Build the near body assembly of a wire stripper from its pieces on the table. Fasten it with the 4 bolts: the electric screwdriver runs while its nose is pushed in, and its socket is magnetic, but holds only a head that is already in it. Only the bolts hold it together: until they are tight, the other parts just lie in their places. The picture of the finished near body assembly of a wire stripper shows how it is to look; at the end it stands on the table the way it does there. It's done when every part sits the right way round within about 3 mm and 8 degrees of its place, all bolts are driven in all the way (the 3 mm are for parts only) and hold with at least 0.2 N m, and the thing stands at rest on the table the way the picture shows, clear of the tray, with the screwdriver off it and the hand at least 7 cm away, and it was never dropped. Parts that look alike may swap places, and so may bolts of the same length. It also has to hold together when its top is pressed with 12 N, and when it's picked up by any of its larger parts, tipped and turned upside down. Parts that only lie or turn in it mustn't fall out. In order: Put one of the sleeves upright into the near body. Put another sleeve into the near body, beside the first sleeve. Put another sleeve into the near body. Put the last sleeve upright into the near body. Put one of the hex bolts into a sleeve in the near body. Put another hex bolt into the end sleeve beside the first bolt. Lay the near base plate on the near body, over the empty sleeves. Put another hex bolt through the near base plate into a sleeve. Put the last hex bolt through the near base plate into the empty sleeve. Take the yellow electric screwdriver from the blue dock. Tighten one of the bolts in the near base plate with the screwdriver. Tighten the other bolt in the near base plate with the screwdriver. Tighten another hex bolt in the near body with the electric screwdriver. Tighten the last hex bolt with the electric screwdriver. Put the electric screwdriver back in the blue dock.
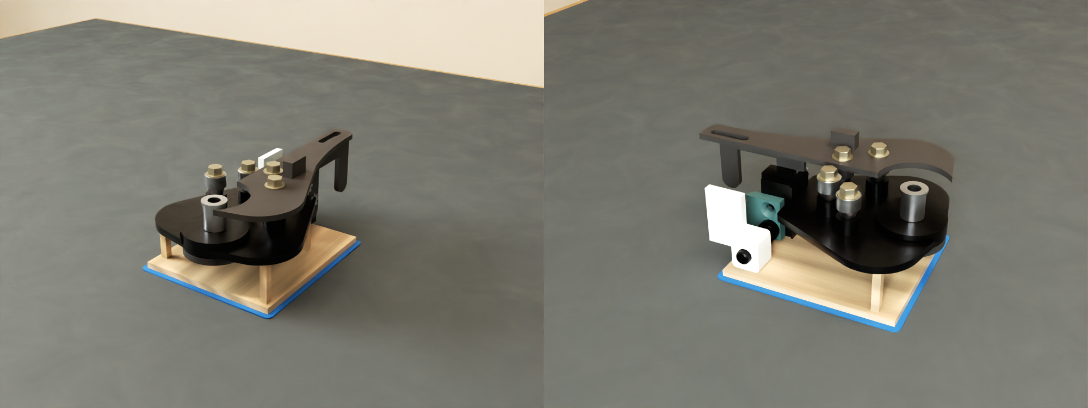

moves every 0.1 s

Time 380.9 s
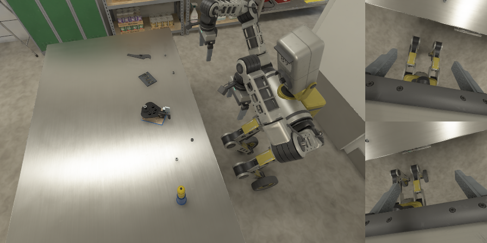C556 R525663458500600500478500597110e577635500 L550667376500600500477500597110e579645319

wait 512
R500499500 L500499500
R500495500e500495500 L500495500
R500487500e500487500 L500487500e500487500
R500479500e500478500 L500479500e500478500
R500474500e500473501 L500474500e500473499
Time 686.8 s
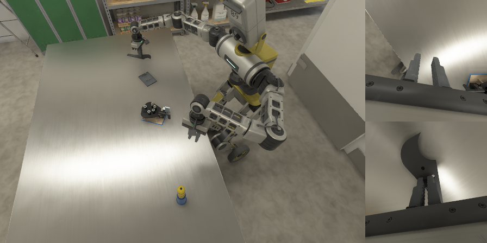C556 R420744557500600500467500405007e492678559 L509706360492598484412500547024e578665340

R502484495500496500500
R504477484500487500500
R507476472500478500500
R510480460499472500500
R513485454500469499500
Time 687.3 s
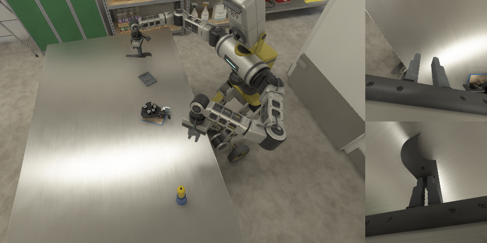C556 R423735546499600500495500400007e494676562 L509706360492598484412500547024e578664340

R514488451500469499500
R513491450500469500500
R512492451499469500500
R513493451499469499500
R513493450500469499500
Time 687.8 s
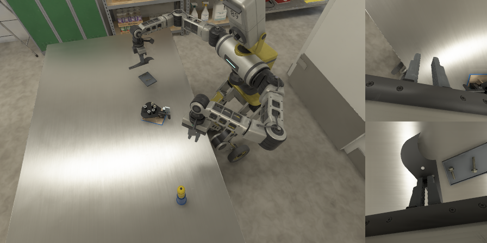C556 R430730520500600500551500414007e491676559 L509706360492598484412500547024e578664340

R512493450500469500500
R512493451500469500500
R512493451499469500500e485496479
R512493450499469500500
R512493450500469500500
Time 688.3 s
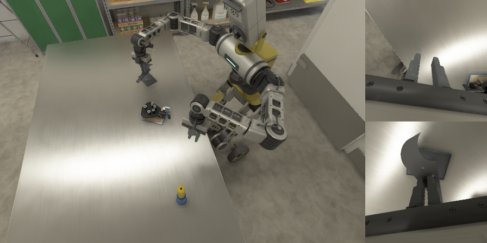C556 R436726496500600500587500451007e483674549 L508706360492598484412500547024e578663340

R512494451500469500500
R513492450500469500500
R514492450500469500500
R513492450500469500500e487494464
R512492451500469499500 Le500504500
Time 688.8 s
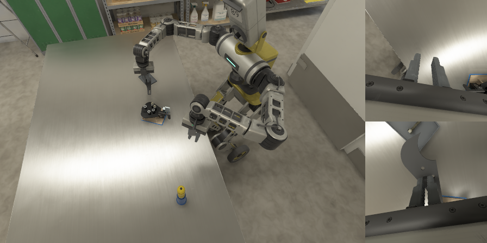C556 R443723470500600500600500507007e475674531 L509706360492598484412500547024e578663340

R513493451499469500500e491494461
R513493451499470500500
R512491450499470500500
R513495451500469500500
R512495451500469500500
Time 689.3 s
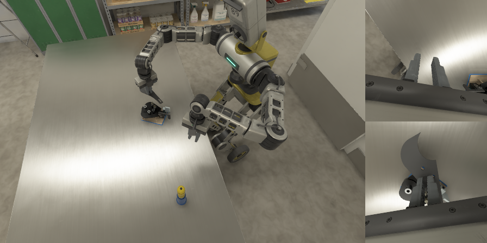C556 R450719441501600500577499564007e472671509 L508706360492598484412500547024e578663340

R513496451500469501500
R513500453500470501500
R511505457499472500500
R508509467499478500500
R505512482500486500500
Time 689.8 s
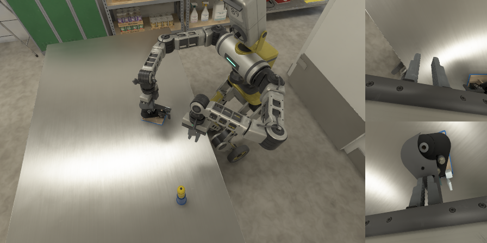C556 R456721417501600500535500594007e475671487 L509706360492598484412500547024e578663340

R502511493500492501500
hold
R500501500
hold
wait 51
R500501500
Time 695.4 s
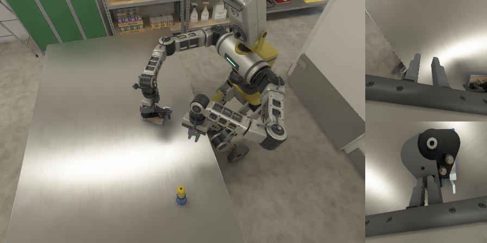C556 R456724416500600500528500596007e476673485 L509706360492598484412500547024e578663340

R500504500
R500506500
R499506500
R499504500
R500504499
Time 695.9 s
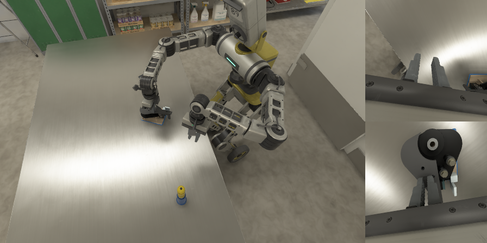C556 R456726416500600500528500596007e476674485 L509706360492598484412500547024e578663340

R500503499
R500502500
hold
hold
hold
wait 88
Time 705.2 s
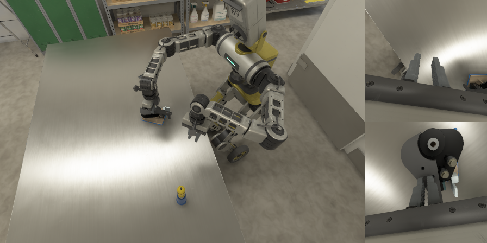C556 R456727416500600500528500596007e476674485 L509706360492598484412500547024e578663340

R500501500500500500514
R500501500500500500509
hold
hold
R500499500
R500494500
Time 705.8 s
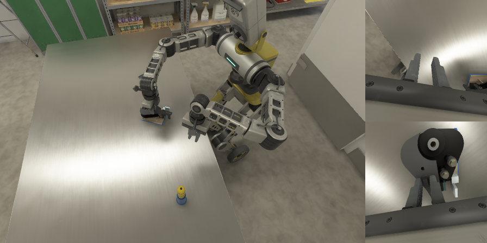C556 R456727416500600500528500596016e476674485 L509706360492598484412500547024e578663340

R500488501
R498485508499496498500
R496486518499491495504
R493491530499487493500
R491498537499484492500
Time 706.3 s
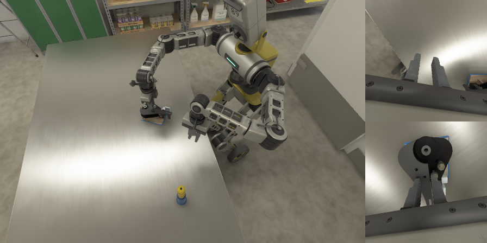C556 R454721423506600499517500599020e474672491 L509706360492598484412500547024e578663340

R490503540499483491500
R490505540500483491500
R491506540501483491500
R491507540501483491500
R490507539502483491500
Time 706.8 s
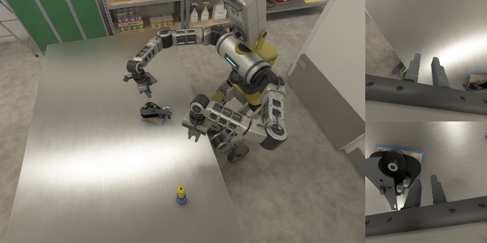C556 R449724444522598503486500599020e472675505 L509706360492598484412500547024e578663340

R490507539503483491500
R491508539503483491500
R491508539503483492500e500499509
R490508539504484492500
R490508540504484493500e500497506
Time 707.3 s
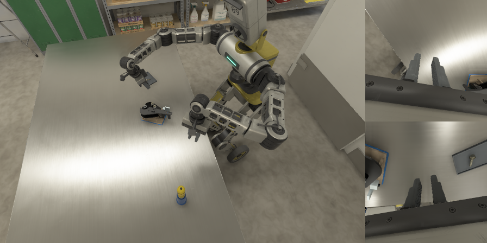C556 R444727465534593516456500590020e472676511 L509706360491598484412500547024e578662339

R489512544503489495500 Le500505500
R488513548e502502527
R489516548
R490514542
R493515530
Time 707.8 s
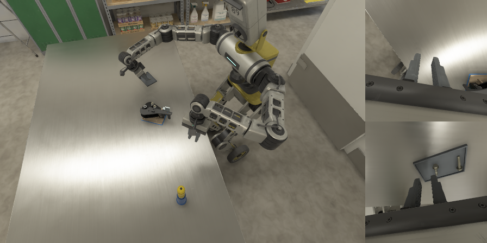C556 R439735489537590522448500585020e474677523 L509706360491598484412500547024e578663339

R495513516
R498507506
R500503502
hold
hold
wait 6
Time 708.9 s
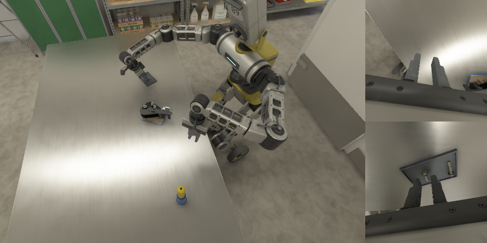C556 R437738493536590522448500585020e474679525 L509706360492598484412500547024e578663339

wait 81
R500503500
R500508500
R500512500500501500500
R500511500
R500508500
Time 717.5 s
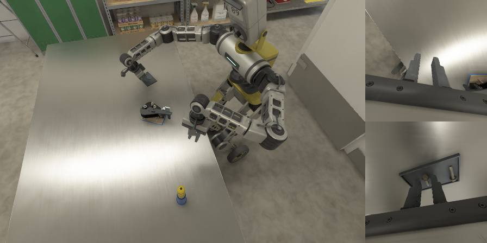C556 R437742493537590522449500586020e474680524 L509706360492598484412500547024e578663339

R500506500
R500504500
hold
R500500500500500500480
hold
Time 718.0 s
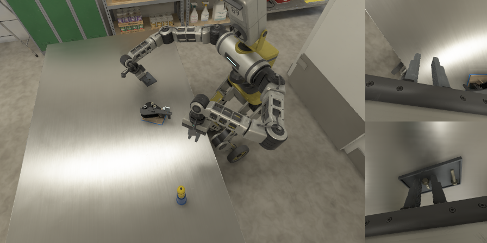C556 R438744493537590522449500586020e474681524 L509706360492598484412500547024e578663339

hold
hold
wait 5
Re501506501
hold
hold
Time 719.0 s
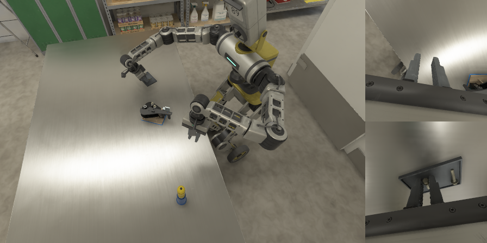C556 R437744493537591522449500586013e474683524 L509706360492598484412500547024e578664339

hold
hold
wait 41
R500495500
R500489500500500501500
R501479494497497506500
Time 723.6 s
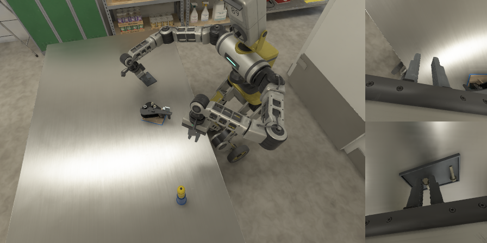C556 R438742493536591522449500586013e474682525 L509706360492598484412500547024e578663339

R503471485493494512500
R507468473488492516500
R510471462486490518500
R512475456484489519500
R512477453483489519500
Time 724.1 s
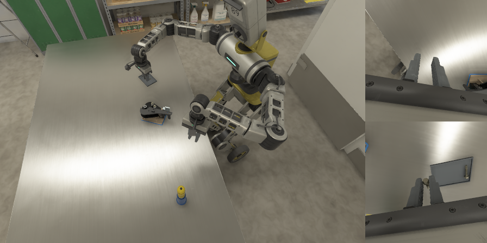C556 R442726475502600502434499575013e477676536 L509706360492598484412500547024e578663339

R512480452483490518500
R512482451482490518500
R512483450481489517500
R513484451481488516500
R513485451480489516500
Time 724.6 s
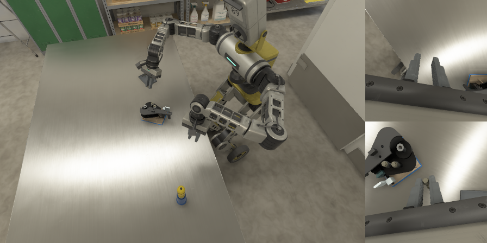C556 R448717452475593471422499563013e478676537 L509706360492598484412500547024e578663339

R513485451479489515500
R512488450479489514500
R511491450479489513500e498512492
R510500454479490512500
R509509461481491510500
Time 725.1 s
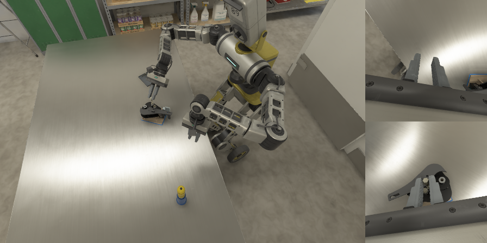C556 R454713424464563432411499546013e477682534 L509706360492598484412500547024e578664339

R507514476487493507500
R503515490492496504500
R500511498496498502500
hold
hold
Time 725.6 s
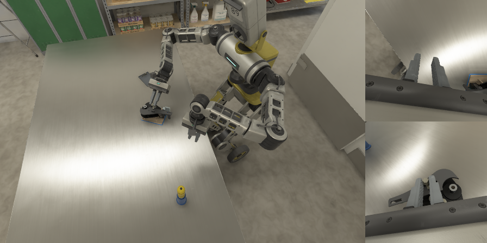C556 R456717419465553423409498540013e478689533 L509706360492598484412500547024e578664339

R499501500
hold
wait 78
R500501500
R500504501
R500506501
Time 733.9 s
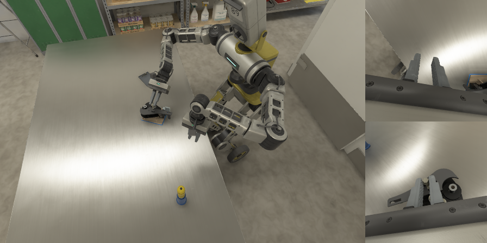C556 R456718419465554423409498541013e478690533 L509706360492598484412500547024e578664339

R500505500
R500503500
R500502500
R500502500
R500503500
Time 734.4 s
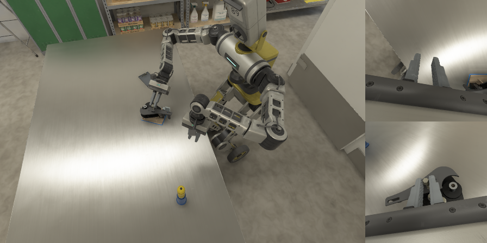C556 R456720419465554423409498541013e479691534 L509706360492598484412500547024e578664339

R500503500
R500504500
R500505500
R500506500
R500506500
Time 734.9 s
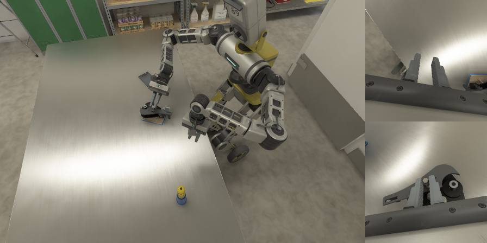C556 R455722419465554423409498541013e479692533 L509706360492598484412500547024e578664339

R500505500
R500505500
R500504500
hold
R500502500
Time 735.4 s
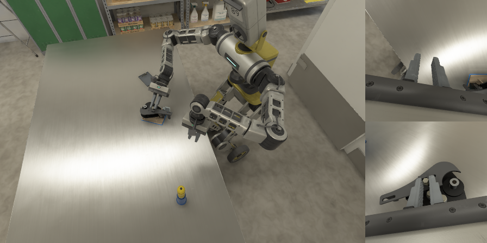C556 R455725419465554423409498541013e479693533 L509706360492598484412500547024e578664339

R500502500
R500502500
R500502500
hold
hold
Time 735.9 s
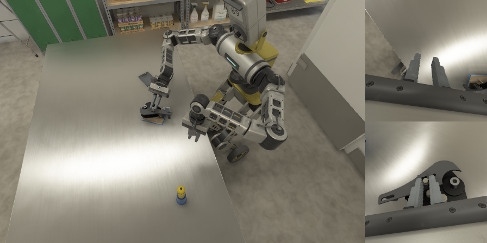C556 R456726419465554423409498541013e479693533 L509706360492598484412500547024e578664339

hold
hold
Re504509500
hold
hold
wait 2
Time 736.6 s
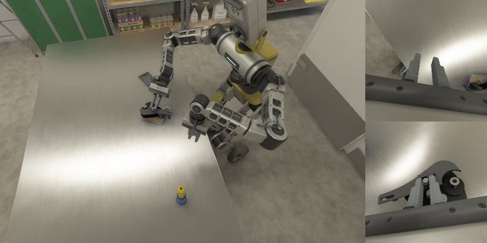C556 R455726419465554423409498541013e480696533 L509706360492598484412500547024e578663339

hold
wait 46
R500500500500500500514
R500500500500500500506
hold
hold
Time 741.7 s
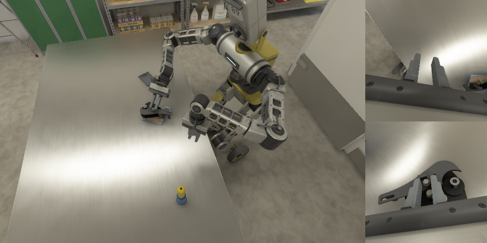C556 R455726419465554423409498541019e480696533 L509706360492598484412500547024e578663339

hold
R500497501
R501494502
R501488503
R502482504
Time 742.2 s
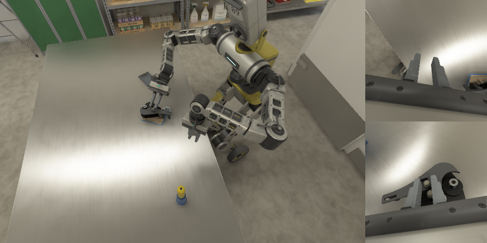C556 R456723420465554423409498541019e480694534 L509706360492598484412500547024e578663339

R501476503
R500473501
R500476499
R500484500
R500491500
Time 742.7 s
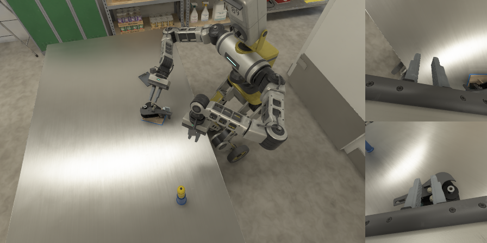C556 R456711421465554423409498541019e479689534 L509706360492598484412500547024e578663339

hold
hold
hold
hold
Re501506499
R500500502 L498500501 B500500493
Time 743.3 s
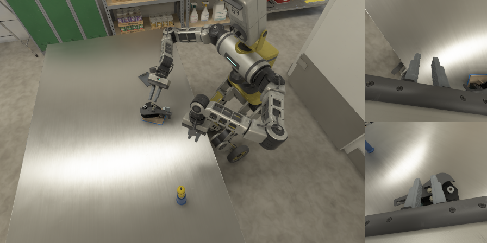C556 R456710421465554423409498541019e479689534 L508706360492598484412500547024e578663339

R498500508500502500500 L493500505500502500500 B500500481
R494500517500504500500 L486500511500504500500 B500500466
R492501525500506500500 L481500516500505500500 B500500452
R493500528500506500500 L480500518500506500500 B500500441
R496500526500505500500 L482500518500506500500 B500500433
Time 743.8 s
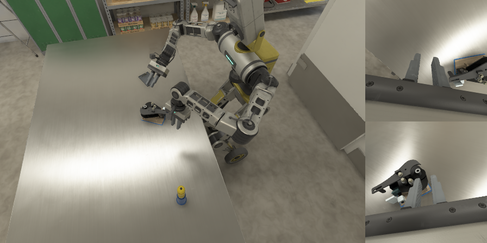C556 R449710453447554434421498562019e493689555 L485706381488598487426500567024e554663345

R498500521500504500500 L486500516500505500500 B500500428
R499500516500504500500 L490500512500503500500 B500500426
R500499509 L495500507500502501500 B500500427
R500500502 L499500502 B500500432
R499500495500499500500 L502500496500499500500 B500500440
